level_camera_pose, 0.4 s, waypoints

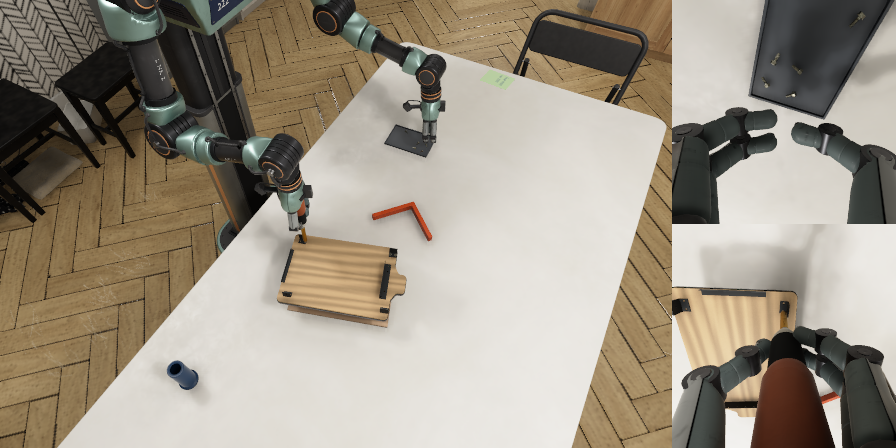R -134 884 611, 3 100 5, 11 -6 99, 18, tips 0 -18 145, 12 16 146, -12 18 146. L 250 1036 1019, 11 99 -11, 23 8 97, 11, tips 0 15 130, 12 -14 131, -12 -13 131. Base. Camera 1088, -4 83 56, 100 5 0
R466721403503600505511494599018t500500500i500500500m500500500 L563759505511599489523508597011t500500500i500500500m500500500 B500500500

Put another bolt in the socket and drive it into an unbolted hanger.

R467721403504600505511494599004t500531484i500476488m500473487 L563759505511599489523508597012i500499501
